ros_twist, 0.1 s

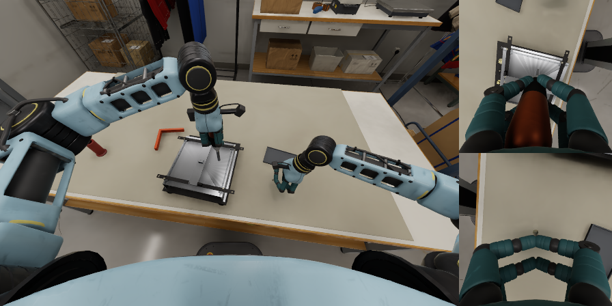R 374 -191 69, 0 29 -96, 100 0 0, 0, tips 19 -4 108, 19 5 108, -19 5 109, -19 -5 109. L 427 44 264, 5 -7 -100, -100 0 -5, 4, tips 21 10 128, 19 -11 129, -19 -2 129, -19 8 130. Base. Head 0 55. Camera 126 -1 627, 57 0 -82, 0 -100 0

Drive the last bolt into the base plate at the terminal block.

right_twist: {linear: {x: 0.000, y: 0.038, z: 0.002}, angular: {x: 0.55, y: 0.01, z: 0.01}}
right_gripper: {position: 0.000}
right_thumb: {thumb_x: 0.000, thumb_y: 0.000, thumb_z: 0.000}
right_index: {index_x: 0.000, index_y: 0.000, index_z: 0.000}
right_middle: {middle_x: 0.000, middle_y: 0.000, middle_z: 0.000}
right_ring: {ring_x: 0.000, ring_y: 0.000, ring_z: 0.000}
left_twist: {linear: {x: -0.051, y: -0.093, z: -0.011}, angular: {x: -0.31, y: 0.00, z: 0.00}}
left_gripper: {position: 0.000}
left_thumb: {thumb_x: 0.000, thumb_y: 0.000, thumb_z: 0.000}
left_index: {index_x: 0.000, index_y: 0.000, index_z: 0.000}
left_middle: {middle_x: 0.000, middle_y: 0.000, middle_z: 0.000}
left_ring: {ring_x: 0.000, ring_y: 0.000, ring_z: 0.000}
cmd_vel: {linear: {x: 0.000, y: 0.000}, angular: {z: 0.00}}
head: {pan: 0.00, tilt: 0.00}
